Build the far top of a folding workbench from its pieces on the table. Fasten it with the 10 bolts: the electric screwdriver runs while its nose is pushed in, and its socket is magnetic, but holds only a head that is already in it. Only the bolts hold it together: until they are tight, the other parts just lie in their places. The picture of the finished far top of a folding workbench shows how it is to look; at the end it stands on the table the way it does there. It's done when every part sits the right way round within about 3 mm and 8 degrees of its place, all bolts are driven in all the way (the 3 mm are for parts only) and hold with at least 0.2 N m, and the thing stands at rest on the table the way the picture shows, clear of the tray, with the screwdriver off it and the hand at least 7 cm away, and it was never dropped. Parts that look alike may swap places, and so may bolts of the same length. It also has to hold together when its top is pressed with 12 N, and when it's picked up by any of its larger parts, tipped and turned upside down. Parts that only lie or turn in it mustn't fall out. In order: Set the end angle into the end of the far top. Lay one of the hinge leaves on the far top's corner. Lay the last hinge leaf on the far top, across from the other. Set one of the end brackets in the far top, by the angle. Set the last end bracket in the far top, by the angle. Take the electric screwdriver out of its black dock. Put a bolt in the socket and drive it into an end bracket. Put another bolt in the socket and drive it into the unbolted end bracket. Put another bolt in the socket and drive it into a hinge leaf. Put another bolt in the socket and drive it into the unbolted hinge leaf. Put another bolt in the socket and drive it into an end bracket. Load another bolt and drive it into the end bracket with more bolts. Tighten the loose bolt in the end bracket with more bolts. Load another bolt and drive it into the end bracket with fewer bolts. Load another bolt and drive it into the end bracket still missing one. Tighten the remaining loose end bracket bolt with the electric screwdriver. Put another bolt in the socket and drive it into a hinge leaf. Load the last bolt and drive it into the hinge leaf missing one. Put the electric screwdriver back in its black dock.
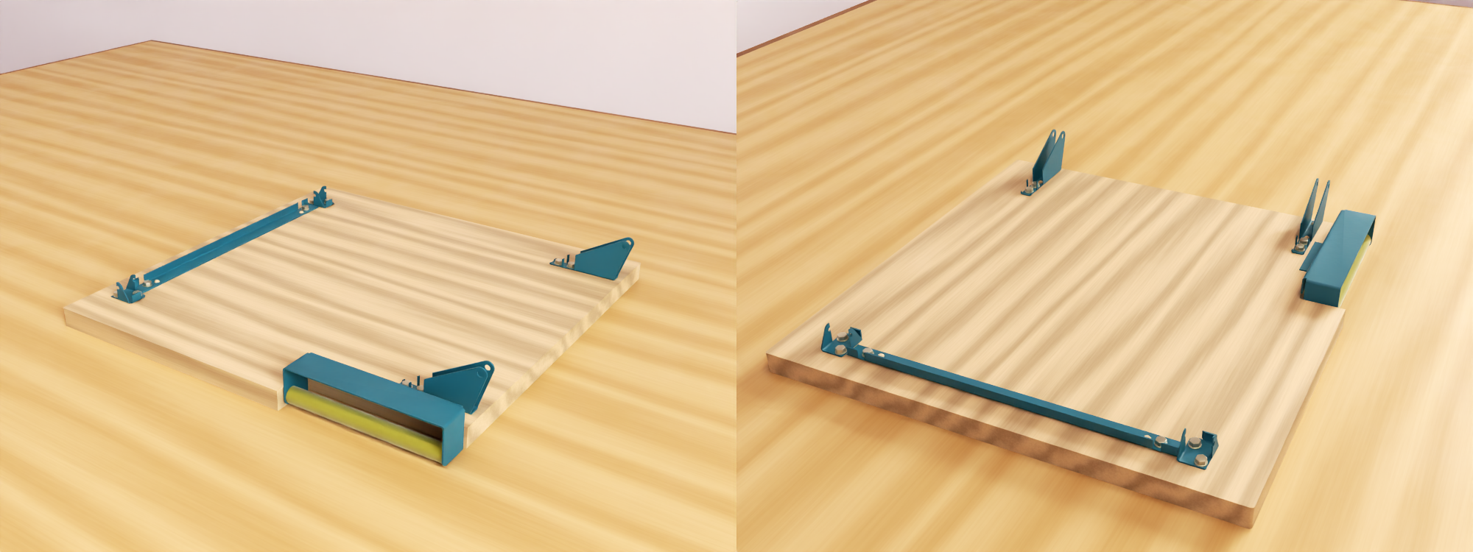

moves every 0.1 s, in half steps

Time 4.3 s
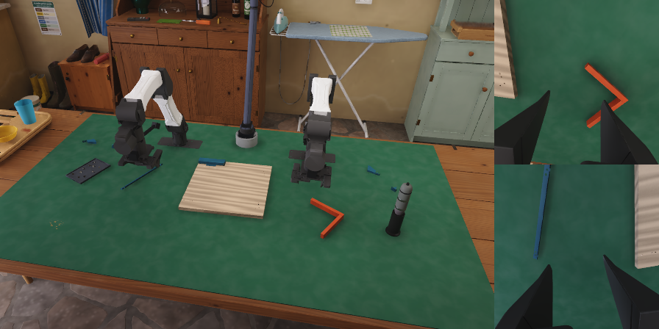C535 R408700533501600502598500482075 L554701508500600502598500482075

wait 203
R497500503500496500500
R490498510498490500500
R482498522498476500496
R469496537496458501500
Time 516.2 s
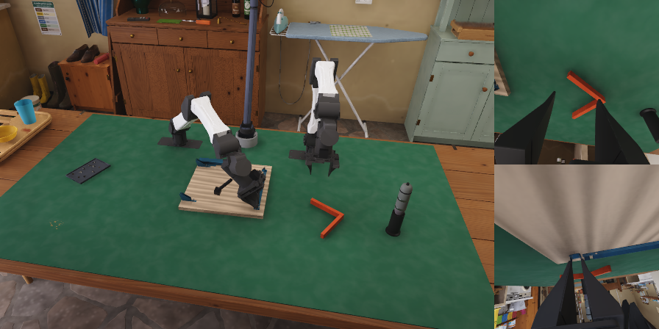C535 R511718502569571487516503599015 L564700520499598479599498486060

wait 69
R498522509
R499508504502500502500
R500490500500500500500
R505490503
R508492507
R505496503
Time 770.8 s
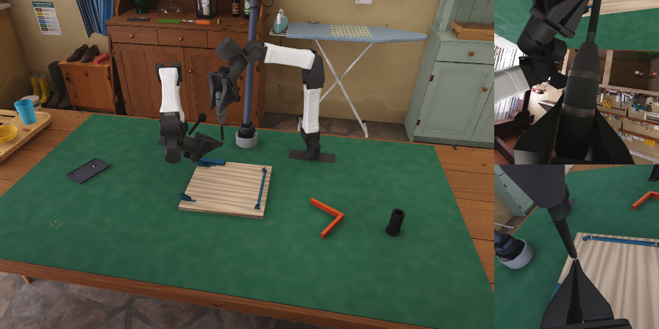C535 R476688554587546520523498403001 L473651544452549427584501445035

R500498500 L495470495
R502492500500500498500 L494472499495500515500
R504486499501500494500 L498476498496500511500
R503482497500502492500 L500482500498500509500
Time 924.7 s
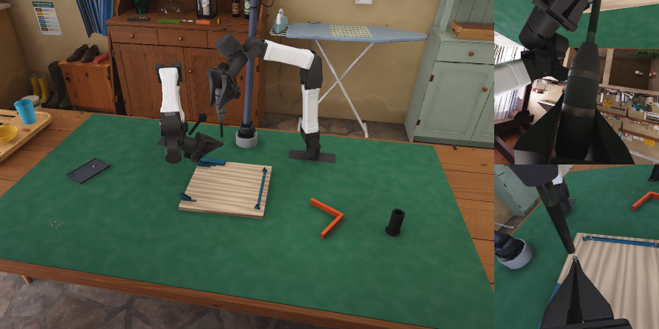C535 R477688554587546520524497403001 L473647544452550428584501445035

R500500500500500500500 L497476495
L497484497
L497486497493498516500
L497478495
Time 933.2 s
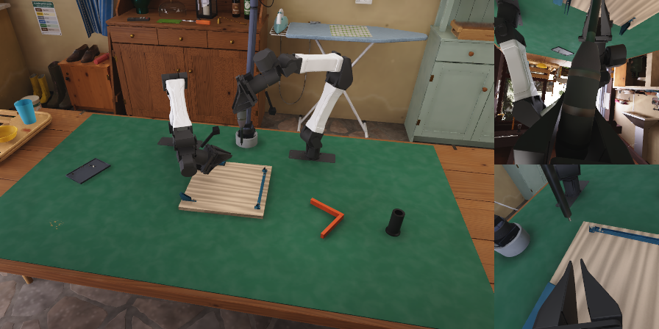C535 R486703556577555532538500408012 L489659559414548481519496402035

R575550479485508532500 L589522497487444534500
R558538483490508521500 L586528491488446537500
R537522490495506513500 L577530485490450539500
L563530480490456539500
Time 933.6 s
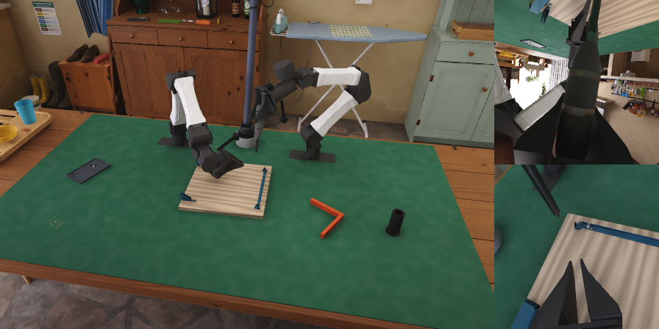C535 R497710553569568524534498406012 L506671559420538453549496413035

R508506498 L544522478491466535500
L524510478492478530500
L508498480491488524500
L498490482
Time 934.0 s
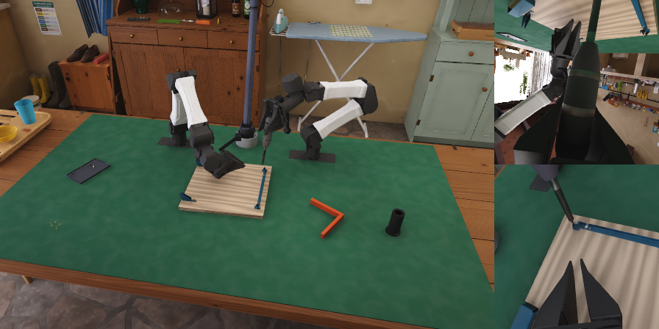C535 R498711553569569523534498406012 L514682556425532442561499421035

L496482480490496521500
L492474483
L491464488
hold
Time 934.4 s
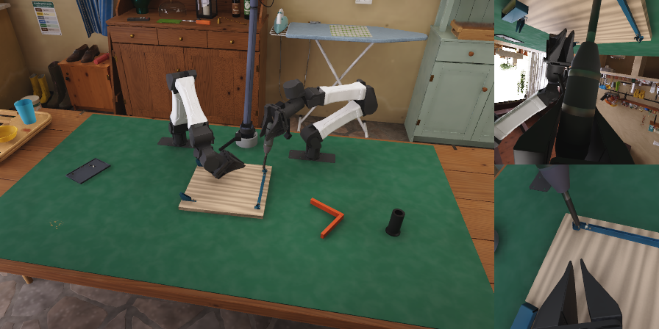C535 R498711553569569523534498406012 L515687555426532441562499422035

hold
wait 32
L486452493
L486456493
L488462492492500518500
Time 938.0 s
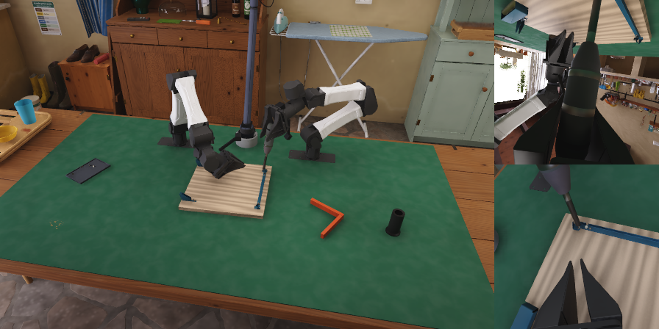C535 R498711553569569523534498406012 L515687555426532441562500422035

L490470494493500516500
L491474496495500513500
L493478497496500511500
L498484498495500507500
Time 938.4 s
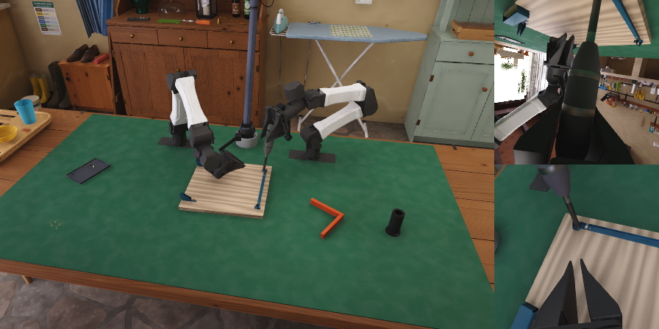C535 R498711553569569523534498406012 L515688555426532441562500421035

L500492500497500505500
L502496500498500502500
L502496502500500502500
L503500503
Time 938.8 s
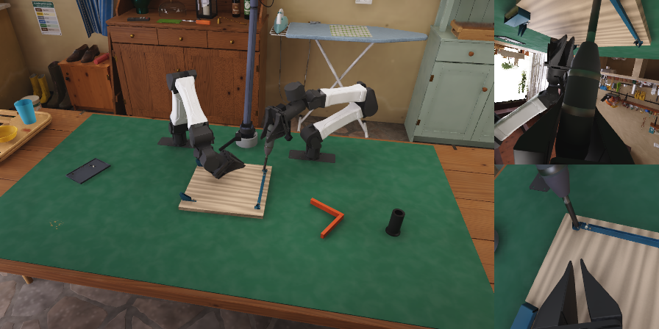C535 R498711553569569523534498406012 L516689556425532442561500421035

L505502503500500500500
L502502500
L498498498500498500500
L495492495498498502500
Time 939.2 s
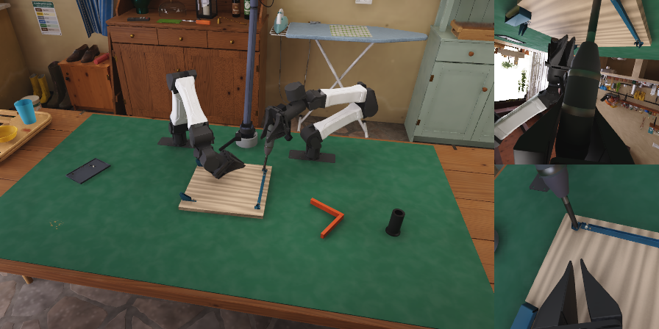C535 R498711553569569523534498406012 L516690556425532442561500421035

L494488493497498505500
L495486495
L493484495495500507500
hold
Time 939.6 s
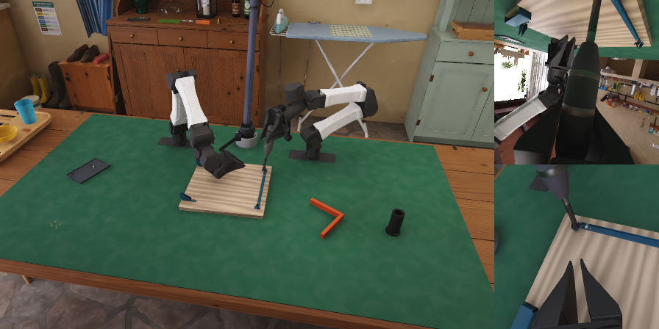C535 R498711553569569523534498406012 L515690555425532442562500421035

hold
hold
hold
hold
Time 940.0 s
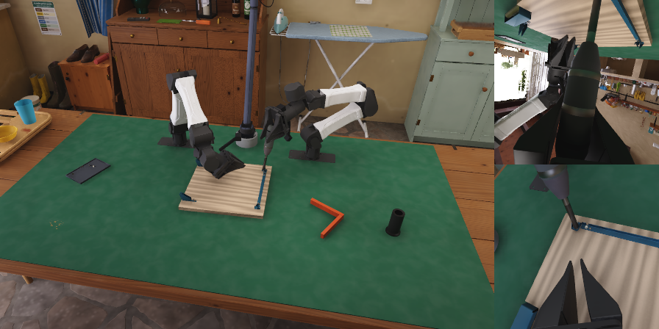C535 R498711553569569523534498406012 L515690556425532442562500421035

hold
hold
hold
hold
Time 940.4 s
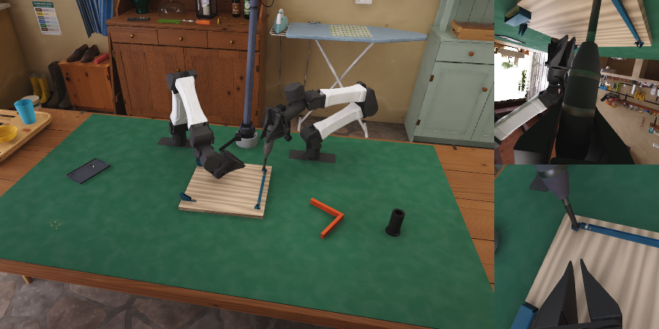C535 R498711553569569523534498406012 L515690556425532442562500421035

hold
hold
hold
hold
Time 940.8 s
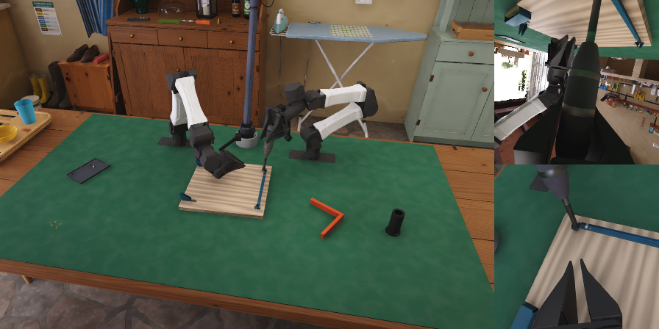C535 R498711553569569523534498406012 L515690556425532442562500421035

hold
hold
hold
hold
